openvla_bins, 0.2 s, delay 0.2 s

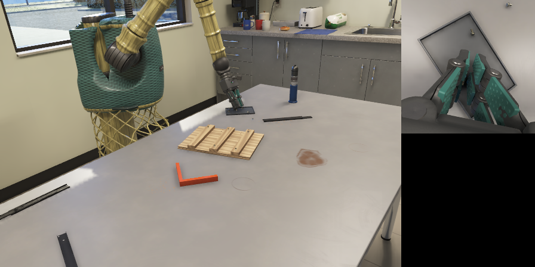R 194 -152 1679, 38 92 1, -75 32 -58, 9. Base. Camera 1374, -6 -91 -42

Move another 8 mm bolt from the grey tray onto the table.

128 130 129 128 128 128 22 128 128 128
